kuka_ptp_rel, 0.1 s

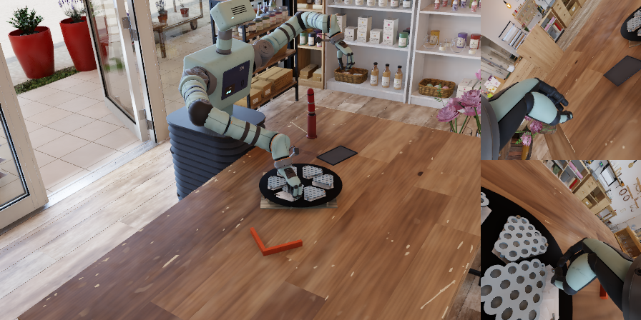R joints 86 67 -94 90 71 -66 109, 612 -330 39, -3 1 -100, 88 -48 -4, 0, tips 14 31 90, 16 45 91, 5 38 54. L joints 58 106 -28 121 115 -76 54, 469 332 296, 0 0 -100, -98 18 0, 10, tips 13 -27 105, 18 -51 105, 3 -50 105. Torso joints 187. Base. Camera 1396 -1573 1007, -55 68 -48, 80 60 -7

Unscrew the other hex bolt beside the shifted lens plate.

R: PTP_REL {A1 -0.74, A2 1.34, A3 0.45, A4 0.26, A5 -0.53, A6 5.00, A7 -7.64}
L: GRIP(10.2)
